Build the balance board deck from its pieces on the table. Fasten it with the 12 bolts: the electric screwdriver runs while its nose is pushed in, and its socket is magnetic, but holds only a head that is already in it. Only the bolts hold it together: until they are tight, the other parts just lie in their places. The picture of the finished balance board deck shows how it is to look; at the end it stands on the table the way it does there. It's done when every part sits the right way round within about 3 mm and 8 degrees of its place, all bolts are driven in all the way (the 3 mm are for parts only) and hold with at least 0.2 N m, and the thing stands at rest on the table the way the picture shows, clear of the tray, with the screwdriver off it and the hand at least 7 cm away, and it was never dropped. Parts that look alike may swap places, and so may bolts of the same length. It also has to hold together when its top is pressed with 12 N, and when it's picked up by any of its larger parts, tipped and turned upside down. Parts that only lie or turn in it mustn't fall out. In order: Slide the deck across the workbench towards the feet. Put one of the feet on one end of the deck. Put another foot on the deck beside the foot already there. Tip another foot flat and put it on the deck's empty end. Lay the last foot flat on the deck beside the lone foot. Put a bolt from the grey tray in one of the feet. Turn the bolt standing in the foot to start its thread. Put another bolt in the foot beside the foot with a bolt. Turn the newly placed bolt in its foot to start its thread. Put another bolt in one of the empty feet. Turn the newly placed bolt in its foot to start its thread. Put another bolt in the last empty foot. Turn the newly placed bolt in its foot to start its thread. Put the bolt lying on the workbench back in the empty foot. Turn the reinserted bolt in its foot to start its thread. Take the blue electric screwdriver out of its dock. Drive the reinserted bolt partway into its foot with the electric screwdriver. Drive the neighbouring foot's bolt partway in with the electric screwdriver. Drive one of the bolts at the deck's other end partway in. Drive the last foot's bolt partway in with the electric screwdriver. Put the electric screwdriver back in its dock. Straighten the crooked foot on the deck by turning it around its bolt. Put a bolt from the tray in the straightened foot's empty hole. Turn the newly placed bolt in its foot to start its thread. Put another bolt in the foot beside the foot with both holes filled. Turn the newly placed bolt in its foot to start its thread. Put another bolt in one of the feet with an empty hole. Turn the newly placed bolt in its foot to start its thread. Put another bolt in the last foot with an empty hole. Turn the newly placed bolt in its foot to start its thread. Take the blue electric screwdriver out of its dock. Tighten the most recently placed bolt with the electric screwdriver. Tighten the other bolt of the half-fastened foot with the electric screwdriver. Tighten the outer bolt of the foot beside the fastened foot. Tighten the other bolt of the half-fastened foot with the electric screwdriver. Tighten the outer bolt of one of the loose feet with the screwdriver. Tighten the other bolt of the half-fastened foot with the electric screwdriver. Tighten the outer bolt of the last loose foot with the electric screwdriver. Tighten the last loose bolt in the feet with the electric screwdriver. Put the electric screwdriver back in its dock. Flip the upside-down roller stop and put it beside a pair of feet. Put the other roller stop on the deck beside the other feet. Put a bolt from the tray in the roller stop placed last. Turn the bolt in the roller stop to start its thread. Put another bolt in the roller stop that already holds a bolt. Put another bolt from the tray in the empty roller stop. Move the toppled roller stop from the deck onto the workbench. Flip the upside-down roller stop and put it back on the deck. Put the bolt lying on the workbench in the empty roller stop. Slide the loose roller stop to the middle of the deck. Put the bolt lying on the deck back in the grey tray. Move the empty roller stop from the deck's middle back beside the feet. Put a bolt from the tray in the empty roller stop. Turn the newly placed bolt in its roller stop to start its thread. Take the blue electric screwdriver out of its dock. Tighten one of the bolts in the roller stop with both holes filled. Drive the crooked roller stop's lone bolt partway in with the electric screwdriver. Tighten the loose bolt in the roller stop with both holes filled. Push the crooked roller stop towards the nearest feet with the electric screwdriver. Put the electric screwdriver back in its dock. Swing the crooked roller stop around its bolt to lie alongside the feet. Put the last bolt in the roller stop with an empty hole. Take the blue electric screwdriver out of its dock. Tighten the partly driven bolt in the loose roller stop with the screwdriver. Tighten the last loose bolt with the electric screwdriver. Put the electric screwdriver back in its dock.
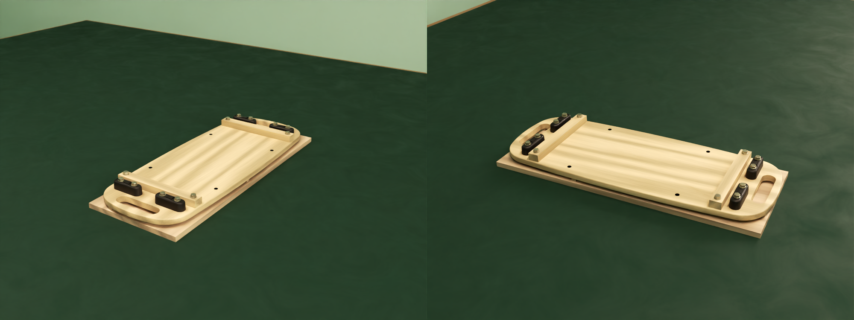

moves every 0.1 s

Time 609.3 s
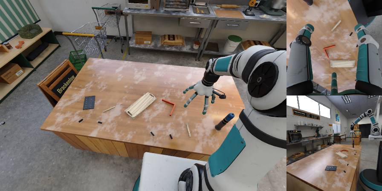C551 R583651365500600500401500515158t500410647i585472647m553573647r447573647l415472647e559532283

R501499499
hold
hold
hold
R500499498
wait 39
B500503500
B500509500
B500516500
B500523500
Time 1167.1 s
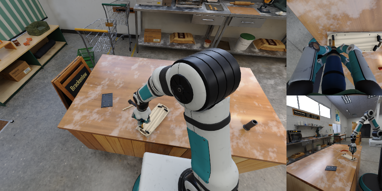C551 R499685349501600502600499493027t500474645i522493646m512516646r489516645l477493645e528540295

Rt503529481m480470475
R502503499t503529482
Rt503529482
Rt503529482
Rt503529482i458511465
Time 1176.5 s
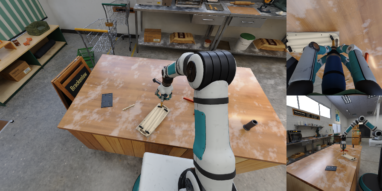C551 R538684395501600502600500493027t500474645i522493646m512515646r489516645l477493645e545554317

R500502500t503529482
Rt503529482
R499502499t503529482
Rt503529482
R500502498t503529482
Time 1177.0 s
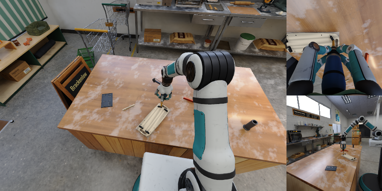C551 R538685395501600502600499493027t500474645i522493646m512515646r489516645l477493645e545555318

Rt503529482
Rt503529482
R501502498t503529482
Rt503529482
Rt503529482
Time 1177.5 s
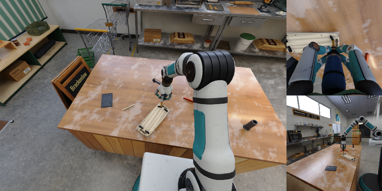C551 R538685395501600502600499493027t500474645i522493646m512515646r489516645l477493645e545554318

Rt503529482
Rt503529482
Rt503529482
Rt503529482
R501499498t503529482
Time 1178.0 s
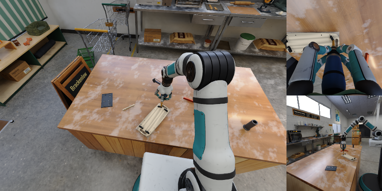C551 R538685395501600502600499493027t500474645i522493646m512515646r489516645l477493645e545554318

R500497498t503529482
R500497498t503529482
Rt503529482
R501498499t503529482
Rt503529482
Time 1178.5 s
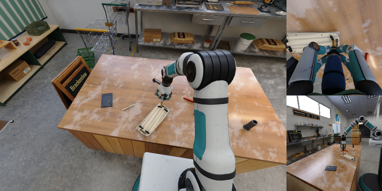C551 R538684394501600502600499493027t500474645i522493646m512515646r489516645l477493645e545554317

Rt503529482
Rt503529482
Rt503529482
Rt503529482
Rt503529482
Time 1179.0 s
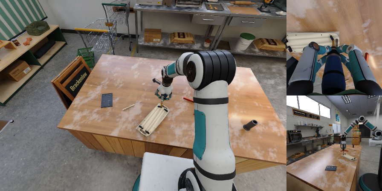C551 R538684395501600502600499493027t500474645i522493646m512515646r489516645l477493645e545554317

Rt503529482
Rt503529482
Rt503529482
Rt503529482
Rt503529482
Rt503529482
Rt503529482
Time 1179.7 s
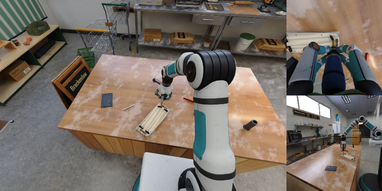C551 R538684395501600502600499493027t500474645i522493646m512515646r489516645l477493645e545554317

R498498497502500498500t503529482
R493498493505500494500t503529482
R487498489509500490500t503529482m481470474r523469467
R485500485511500487500t503529482
R484501485512500486500t503529481
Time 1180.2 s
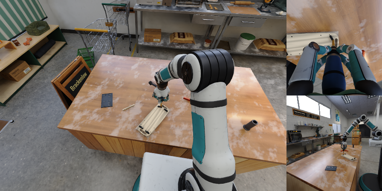C551 R534685391515598513599486492027t500474645i522493646m512515646r489516645l477493645e539550312

R483503485512500485500t503529482
R485503487511500486500t503529482
R488501489509500489500t503529482
R493495492506500493500t503529482
R497488495503500497500t503529482
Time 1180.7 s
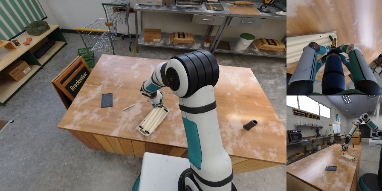C551 R528686386534589529594468488027t500474645i522493646m512515646r489516645l477493645e529549309

R505485498499500501500t503529482i458512463
R514486500495500506500t503529482
R523489501491500511500t503529482
R529493502489500514500t503529482
R531494503488500515500t503529482
